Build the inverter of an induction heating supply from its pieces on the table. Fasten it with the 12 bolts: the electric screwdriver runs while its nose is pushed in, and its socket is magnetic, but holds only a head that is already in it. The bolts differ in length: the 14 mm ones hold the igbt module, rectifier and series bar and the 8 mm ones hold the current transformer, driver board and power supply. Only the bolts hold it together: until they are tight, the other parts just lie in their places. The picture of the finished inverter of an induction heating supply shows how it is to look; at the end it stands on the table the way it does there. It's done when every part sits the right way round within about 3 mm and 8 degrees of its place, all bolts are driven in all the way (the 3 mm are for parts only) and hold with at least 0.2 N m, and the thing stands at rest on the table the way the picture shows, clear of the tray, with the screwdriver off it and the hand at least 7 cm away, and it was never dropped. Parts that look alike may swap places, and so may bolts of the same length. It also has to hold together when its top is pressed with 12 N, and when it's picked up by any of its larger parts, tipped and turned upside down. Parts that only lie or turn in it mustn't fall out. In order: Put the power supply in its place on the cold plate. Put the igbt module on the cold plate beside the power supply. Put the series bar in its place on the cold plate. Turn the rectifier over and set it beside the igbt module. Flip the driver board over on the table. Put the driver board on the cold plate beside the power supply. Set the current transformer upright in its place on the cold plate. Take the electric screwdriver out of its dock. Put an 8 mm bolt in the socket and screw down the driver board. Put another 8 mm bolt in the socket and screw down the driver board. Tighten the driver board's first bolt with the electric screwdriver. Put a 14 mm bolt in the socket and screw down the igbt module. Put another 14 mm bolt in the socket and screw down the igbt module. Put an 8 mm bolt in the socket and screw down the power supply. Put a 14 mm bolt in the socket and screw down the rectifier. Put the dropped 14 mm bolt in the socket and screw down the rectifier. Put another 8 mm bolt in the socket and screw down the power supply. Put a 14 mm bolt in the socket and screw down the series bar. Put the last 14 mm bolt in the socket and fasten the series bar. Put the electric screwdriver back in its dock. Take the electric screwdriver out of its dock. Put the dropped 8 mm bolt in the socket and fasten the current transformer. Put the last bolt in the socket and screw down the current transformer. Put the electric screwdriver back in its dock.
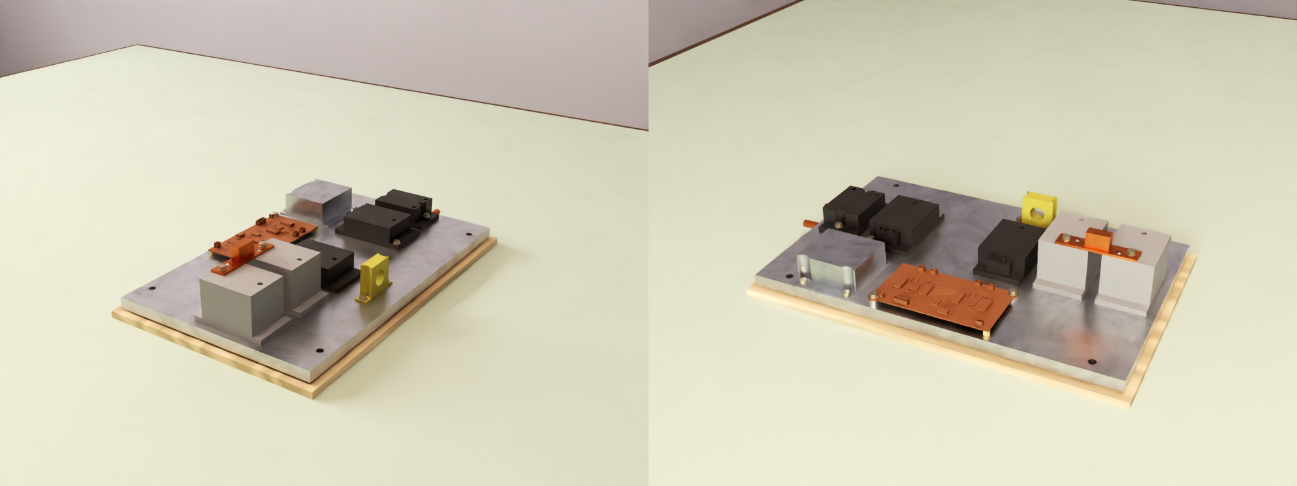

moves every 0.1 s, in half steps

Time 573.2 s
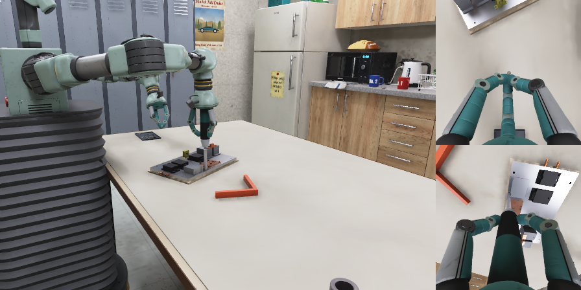C516 R490569525504600502446501584026t500477646i521512646m486508645e456506462 L437581608525585455442476422000t500504645i504499645m495496646e363528671

hold
hold
hold
hold
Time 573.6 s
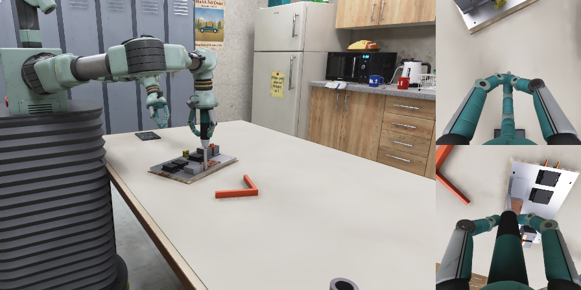C516 R490569525504600502446501584026t500477646i521512646m486508645e456506462 L437581608526585455442476422000t500504645i504499645m495496646e363528671

hold
hold
hold
hold
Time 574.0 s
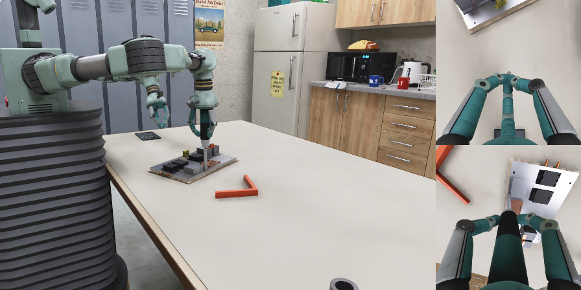C516 R490569525504600502446501584026t500477646i521512646m486508645e456506462 L437581608526585455442476422000t500504645i504499645m495496646e363528671

hold
hold
hold
hold
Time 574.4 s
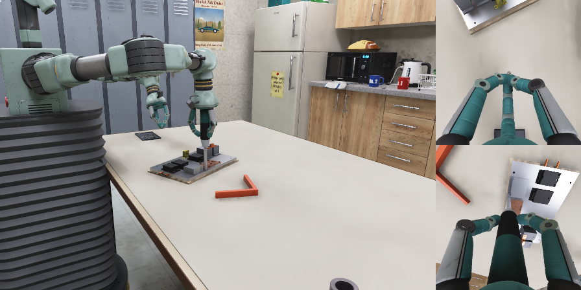C516 R490569525504600502446501584026t500477646i521512646m486508645e456506462 L437581608526585455442476422000t500504645i504499645m495496646e363528671

R499554492
hold
hold
hold
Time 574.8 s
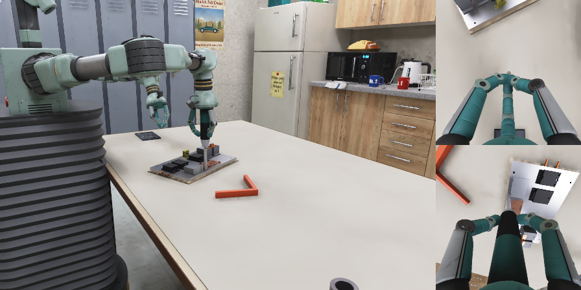C516 R490569525504600502446501584026t500477646i521512646m486508645e456506462 L437581608526585455442476422000t500504645i504499645m495496646e363528671

hold
hold
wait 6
R500546490
R500534490
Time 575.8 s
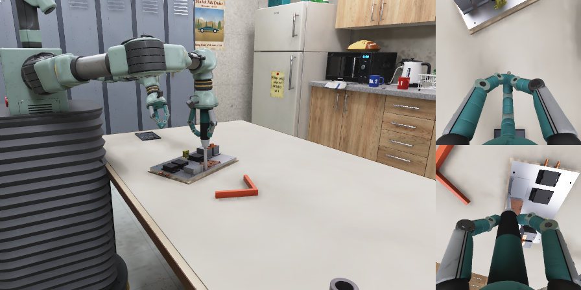C516 R490569525504600502446501584026t500477646i521512646m486508645e456506462 L437581608526585455442476422000t500504645i504499645m495496646e363528671

R500514490
R500490490 L502500497
R499466492
R497442493503502500500e492470497
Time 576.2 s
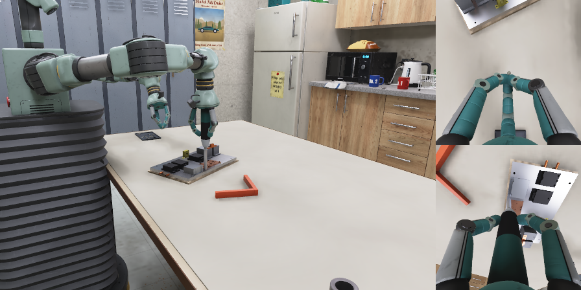C516 R491569525503600502446500584027t500477646i521512646m485509646e455505461 L438581608525586455442476422000t500504645i504499645m495496646e363528671

R495430497i464479472
R493432500
R494450501
R497472500
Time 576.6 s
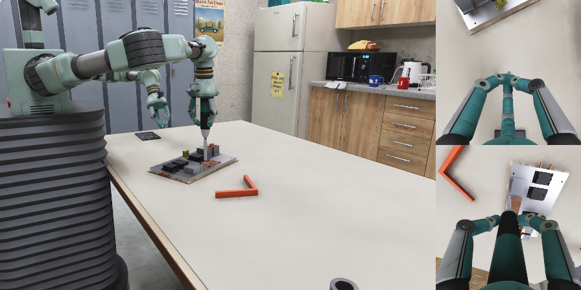C516 R491559524504600503446499584027t500477646i521512646m485509646e454500460 L438581608525586455442476422000t500504645i504499645m495496646e363527671

hold
R497492500
hold
hold
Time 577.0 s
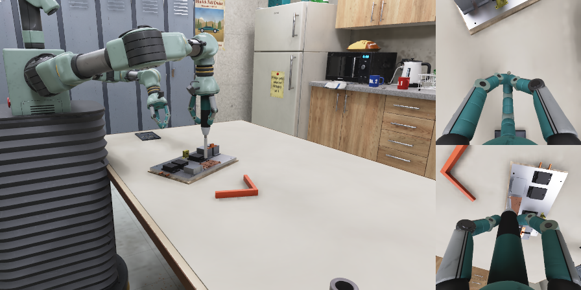C516 R491558524503600503447499585027t500477646i521512646m485509646e454500460 L438581608525586455442476422000t500504645i504499645m495496646e363528671

hold
hold
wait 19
R497490500
R496486502500498500500
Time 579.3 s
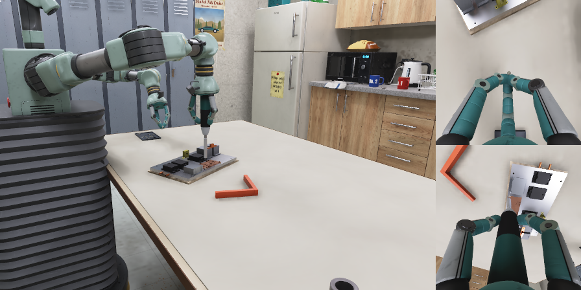C516 R491557524503600503447499585027t500477646i521512646m485509646e454500460 L438581608525586455442476422000t500504645i504499645m495496646e363528671

R489478512502494501500
R481474523506488502500
R470470543511480505500i465478472
R460470557515470506500
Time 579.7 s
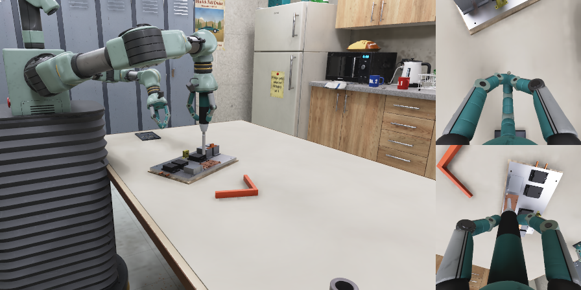C516 R489555527502600506442496582027t500477646i521512646m485509646e454499461 L438581608525586455442476422000t500504645i504499645m495496646e363528671

R448472578521462508500
R437476593526454508500
R430480603530450509500
R427482608534446507500
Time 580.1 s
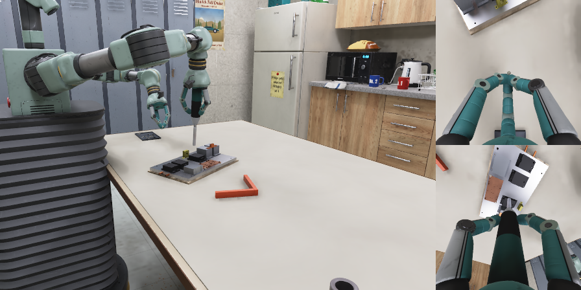C516 R480551541495598518426484565027t500477646i521512646m485509646e456499465 L438581608525586455442476422000t500504645i504499645m495496646e363528671

R424484608535446505500
R423484610538446502500e518520540
R424486608539448500500
R424486608540450499500
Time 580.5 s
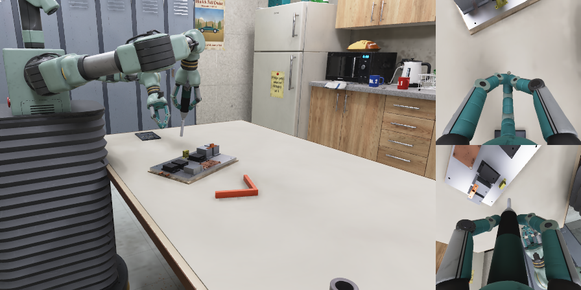C516 R468549559485593534411473536026t500477646i521512646m486509646e458503471 L438581608525586455442476422000t500504645i504499645m495496646e363527671

R427488608540452499500
R429488604539454496500
R437488593537458496500
R446488577532464496500
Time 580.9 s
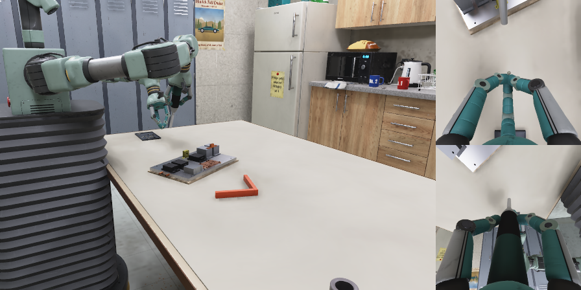C516 R457548576476585547405470506026t500477646i521512646m486509646e461508478 L438581608525586455442476422000t500504645i504499645m495496646e363527671

R459490559525474496500
R468492541520482497500
R481494523
hold
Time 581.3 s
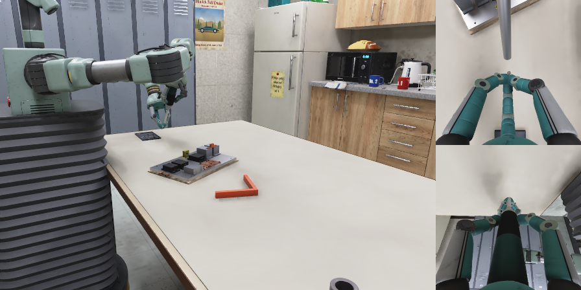C516 R451547584471579554405472491026t500477646i521512646m486509646e462511483 L438581608525586455442476422000t500504645i504499645m495496646e363527671

hold
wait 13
Ri464479472
hold
hold
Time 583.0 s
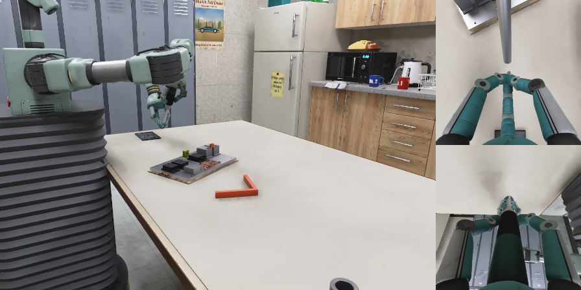C516 R451547584471579554405472490026t500477646i521512646m486509646e462511483 L438581608525586455442476422000t500504645i504499645m495496646e363527671

hold
hold
hold
hold
hold
hold
Rt500529483
Rm534480469
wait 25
Ri464478472
L501492496
L504484491
L506478487
L506474485
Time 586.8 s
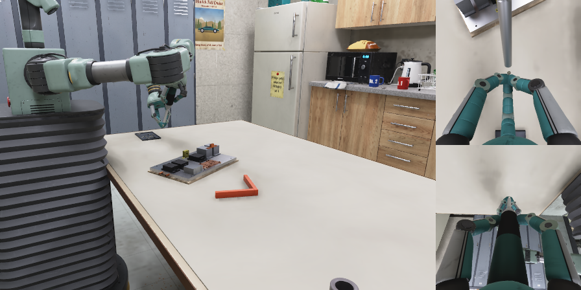C516 R451547584471579554405472490026t500477646i521512646m486509646e462511483 L439579607525586455442476422000t500504645i504499645m495496646e364527671

L505476486
L504480488
L503484492
L501490496
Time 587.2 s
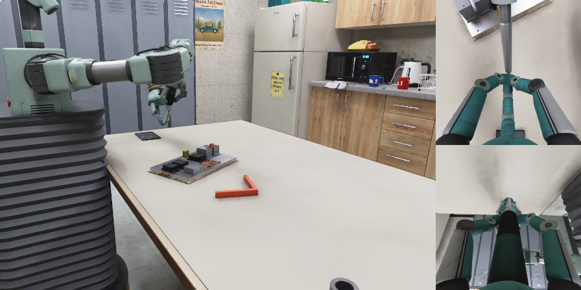C516 R451547584471579554405472490026t500477646i521512646m486509646e462511483 L440577605525586455442476422000t500504645i504499645m495496646e366525670

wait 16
L498496499
hold
L500494497
hold
L500494497
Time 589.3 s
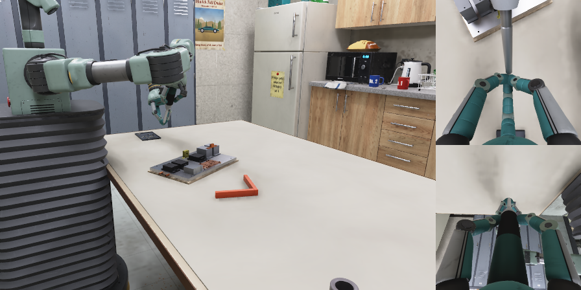C516 R451547584471579554405472490026t500477646i521512646m486509646e462511483 L440576605525586455442476422000t500504645i504499645m495496646e366524670

L498494499
hold
hold
L497496500
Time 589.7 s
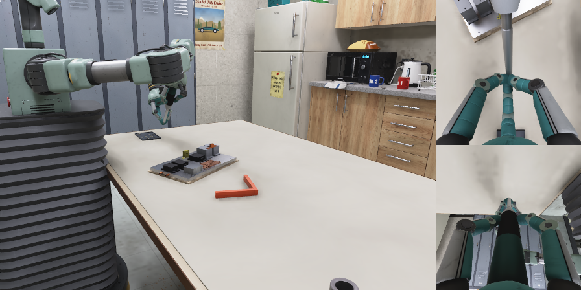C516 R451547584471579554405472490026t500477646i521512646m486509646e462511483 L440576605525586455442476422000t500504645i504499645m495496646e366524670

L496496499
hold
L495498497
hold
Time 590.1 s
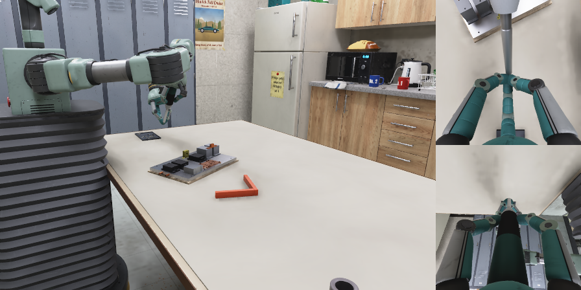C516 R451547584471579554405472490026t500477646i521512646m486509646e462511483 L440576605525586455442476422000t500504645i504499645m495496646e366524670

L500498497
L501498498
L502498501
L499496502
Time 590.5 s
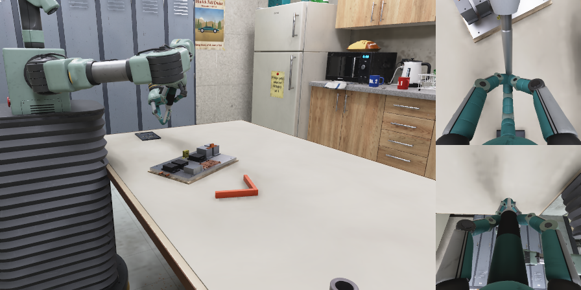C516 R451547584471579554405472490026t500477646i521512646m486509646e462511483 L441576604525586455442476422000t500504645i504499645m495496646e366524669

L496494502
hold
L493494500
R496496499 L494496498
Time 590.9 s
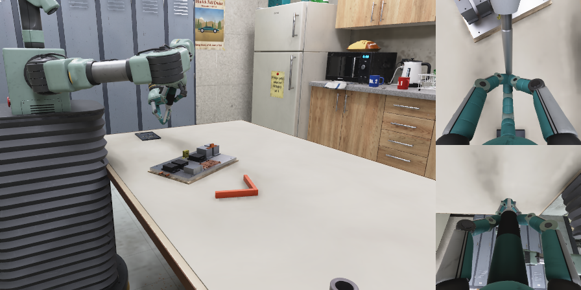C516 R451547584471579555405472490026t500477646i521512646m485509646e462511483 L440575605525586455442476422000t500504645i504499645m495496646e366524670

L496498495
L499500494
L501500496
L500498500
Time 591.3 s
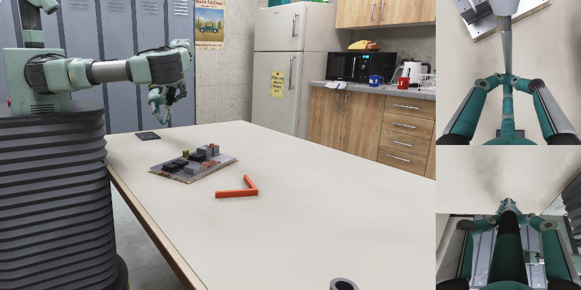C516 R451547584471579554405471490026t500477646i521512646m486509646e462511483 L440576604525586455442476422000t500504645i504499645m495496646e366524669

L499494502
L497494500
L498494499
hold
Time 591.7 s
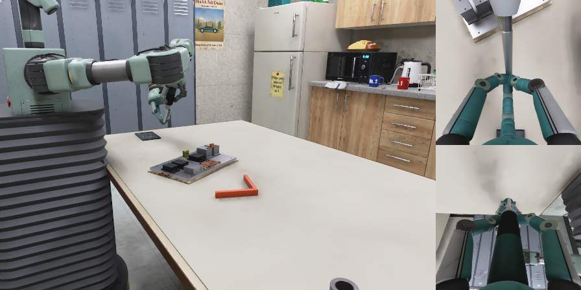C516 R451547584471579554405472490026t500477646i521512646m486509646e462511483 L440575604525586455442476422000t500504645i504499645m495496646e366524669

L498496499
L496502502
L494506505
L491512509
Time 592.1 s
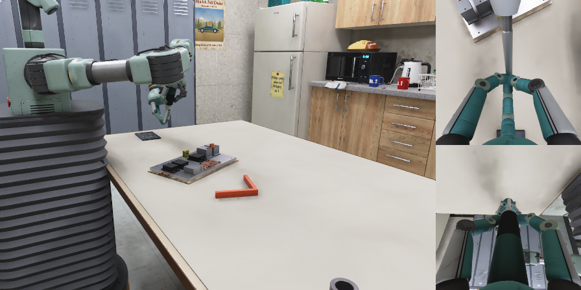C516 R451547584471579554405472490026t500477646i521512646m486509646e462511483 L440576604525586455442476422000t500504645i504499645m495496646e366524670

L490516515
L484524523
L480528532
L475530536
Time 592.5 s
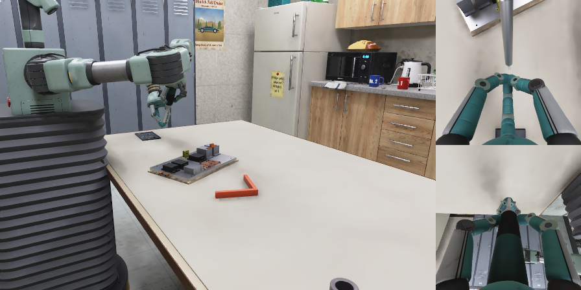C516 R451547584471579554405472490026t500477646i521512646m486509646e462511483 L438580608525586455442476422000t500504645i504499645m495496646e363526671

L477526533
L482518522
hold
hold
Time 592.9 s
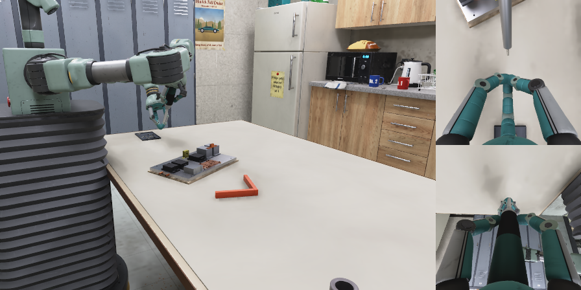C516 R451547584471579554405472490026t500477646i521512646m486509646e462511483 L436583612525586455442476422000t500504645i504499645m495496646e359528673

hold
hold
hold
hold
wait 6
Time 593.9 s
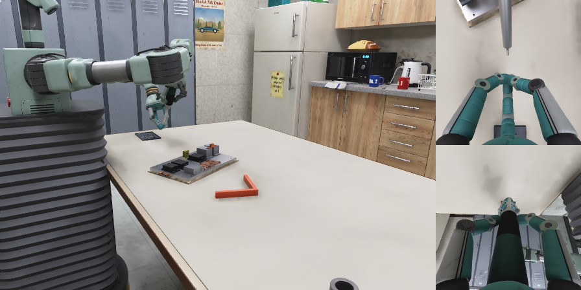C516 R451547584471579554405472490026t500477646i521512646m486509646e462511483 L436583612525586455442476422000t500504645i504499645m495496646e359528673

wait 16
Rm534479469
hold
hold
hold
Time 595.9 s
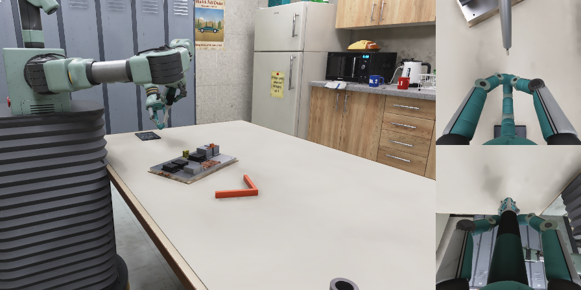C516 R451547584471579554405472490026t500477646i521512646m486509646e462511483 L436583612525586455442476422000t500504645i504499645m495496646e359528673

hold
hold
hold
Rm534480469
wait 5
R500496497 Li466518466m535521465
R502496490497500498500 L495496504t500479485i473514476m527517475
R505496479495500497500i464479471 L492498511500498500500t500495496i490504493m510507492
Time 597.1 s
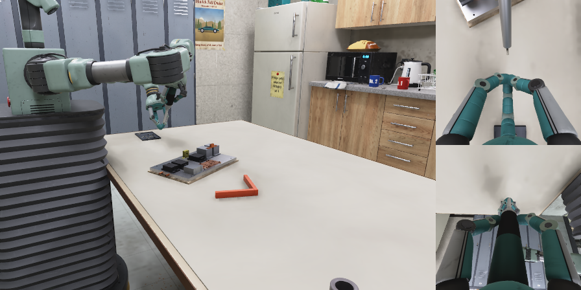C516 R451547584471579554405472490026t500477646i521512646m486509646e462511483 L436583612525586455442476422000t500504645i504499645m495496646e359528673

R512494462490500493500 L486498520499490504500t500506501i504496501m497499500
R516494443484498491500t500528484 L482498526497482508500t500507501i506495501m495498501
R525494420479498488500 L478500531496468517500
R530496399473500486500 L477500533492456521500
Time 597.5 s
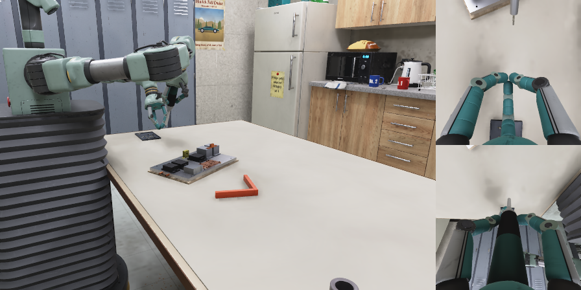C516 R454547576474584548404475491026t500477646i521512646m486509646e461508479 L434583616526586456450473418006t500511646i509495646m491494646e356528675

R536494383472500485500 L475500532491440530500
R536496376468500483500 L478500528489430534500
R536496372468498483500 L478502524486420537500
R538496370465500483500e473462444 L479502522485416538500
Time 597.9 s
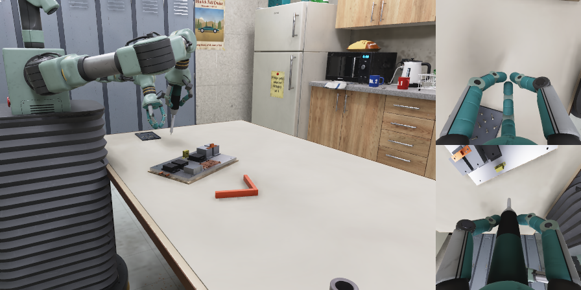C516 R460548557482592534402483495026t500477646i521512646m486509646e458503468 L430584621525588460487462408008t500512646i511494646m490494647e352528676

R539496371465500483500 L481502521485414538500
R540496374465500483500 L482502522486412537500
R537502384470498484500 L481504523486412537500
R531510400473498486500 L481504523488410535500
